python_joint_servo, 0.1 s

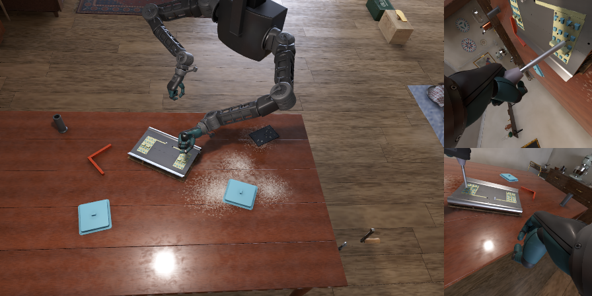R joints 62 55 -93 132 22 -69 102, 428 -107 93, 3 27 -96, 99 -13 0, 3, tips 17 34 106, 18 60 108, 7 43 74, -10 40 66. L joints 85 40 -117 92 -22 -49 32, 719 209 174, 86 50 -11, -49 87 9, 0, tips 36 -63 103, 20 -35 71, 6 -34 71, -9 -31 65. Torso joints 404. Base. Camera 1348 837 1419, -50 -33 -80, -64 77 8
right.servo_j([1.089, 0.962, -1.618, 2.307, 0.387, -1.208, 1.784])
right.gripper.move(0.003)
right.move_thumb(0.017, 0.034, 0.106)
right.move_index(0.018, 0.060, 0.108)
right.move_middle(0.007, 0.043, 0.074)
right.move_ring(-0.010, 0.040, 0.066)
left.servo_j([1.482, 0.691, -2.045, 1.608, -0.378, -0.859, 0.562])
left.gripper.move(0.000)
left.move_thumb(0.036, -0.063, 0.103)
left.move_index(0.020, -0.035, 0.071)
left.move_middle(0.006, -0.034, 0.071)
left.move_ring(-0.009, -0.031, 0.065)
torso.move(0.404)
base.move(0.000, 0.000, 0.000)

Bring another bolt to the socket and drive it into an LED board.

right.move_thumb(0.017, 0.034, 0.107)
right.move_ring(-0.010, 0.041, 0.065)
left.servo_j([1.481, 0.691, -2.043, 1.607, -0.375, -0.855, 0.563])
left.move_thumb(0.035, -0.064, 0.102)
left.move_index(0.021, -0.045, 0.057)
left.move_middle(0.005, -0.047, 0.059)
left.move_ring(-0.011, -0.043, 0.051)
